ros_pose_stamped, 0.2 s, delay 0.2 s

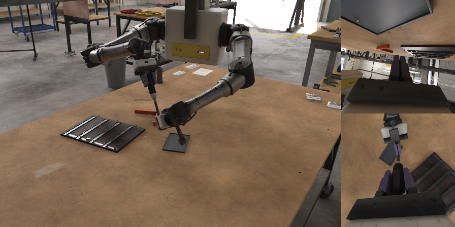R 486 -57 241, 41 48 -77, 76 -64 0, 27. L 563 34 86, -49 -58 -66, 76 -64 0, 2. Base. Camera 1660 472 705, -85 -31 -43, -35 94 2
right_pose: {position: {x: 0.4862, y: -0.0567, z: 0.2406}, orientation: {x: -0.854, y: -0.397, z: -0.305, w: 0.141}}
right_gripper: {position: 0.0270}
left_pose: {position: {x: 0.5626, y: 0.0340, z: 0.0863}, orientation: {x: 0.825, y: 0.383, z: -0.376, w: 0.176}}
left_gripper: {position: 0.0018}
base: {forward: 0.0000, left: 0.0000, turn_left: 0.000}

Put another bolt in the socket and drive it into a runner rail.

right_pose: {position: {x: 0.4862, y: -0.0568, z: 0.2413}, orientation: {x: -0.854, y: -0.397, z: -0.306, w: 0.142}}
right_gripper: {position: 0.0000}
left_pose: {position: {x: 0.5601, y: 0.0302, z: 0.0964}, orientation: {x: 0.825, y: 0.385, z: -0.378, w: 0.172}}
left_gripper: {position: 0.0000}
base: {forward: -0.0001, left: -0.0002, turn_left: 0.000}
